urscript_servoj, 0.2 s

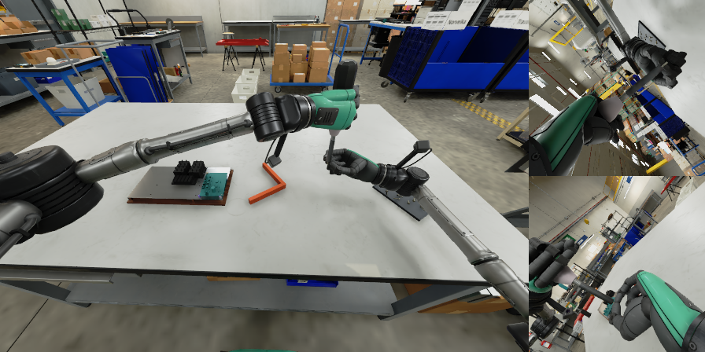R joints 40 41 -22 80 137 -62 4, 568 -151 127, -33 94 7, 94 33 0, 0, tips 18 39 107, 19 53 108, 7 44 63, -10 43 56, -22 42 51. L joints 95 24 -78 98 37 -19 -47, 621 -160 264, 92 -38 -5, 39 92 7, 0, tips 16 -62 116, 22 -47 118, 5 -32 116, -10 -37 75, -23 -36 72. Torso joints 149. Base. Head 2 29. Camera 202 2 430, 72 2 -69, 3 -100 -1
servoj([0.7065, 0.7120, -0.3913, 1.3962, 2.3977, -1.0875, 0.0762]) # right
rq_move(255) # right
set_thumb([0.018, 0.039, 0.107]) # right
set_index([0.019, 0.053, 0.108]) # right
set_middle([0.007, 0.044, 0.063]) # right
set_ring([-0.010, 0.043, 0.056]) # right
set_little([-0.022, 0.042, 0.051]) # right
servoj([1.6500, 0.4110, -1.3682, 1.7117, 0.6433, -0.3327, -0.8235]) # left
rq_move(255) # left
set_thumb([0.016, -0.062, 0.116]) # left
set_index([0.022, -0.047, 0.118]) # left
set_middle([0.005, -0.032, 0.116]) # left
set_ring([-0.010, -0.037, 0.075]) # left
set_little([-0.023, -0.036, 0.072]) # left
set_torso([0.149])
set_base([0.000, 0.000, 0.0000])
set_head([0.0265, 0.5048])

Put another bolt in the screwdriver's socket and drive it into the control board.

servoj([0.7046, 0.7129, -0.3908, 1.3990, 2.3976, -1.0860, 0.0763]) # right
set_thumb([0.018, 0.035, 0.107]) # right
set_index([0.019, 0.057, 0.108]) # right
set_middle([0.007, 0.045, 0.063]) # right
set_ring([-0.010, 0.042, 0.056]) # right
set_little([-0.021, 0.041, 0.051]) # right
servoj([1.6561, 0.4116, -1.3714, 1.7121, 0.6509, -0.3344, -0.8235]) # left
rq_move(254) # left
set_thumb([0.024, -0.074, 0.109]) # left
set_index([0.019, -0.036, 0.112]) # left
set_middle([0.004, -0.031, 0.115]) # left
set_ring([-0.010, -0.040, 0.066]) # left
set_little([-0.021, -0.039, 0.059]) # left
set_base([0.000, 0.000, 0.0001])
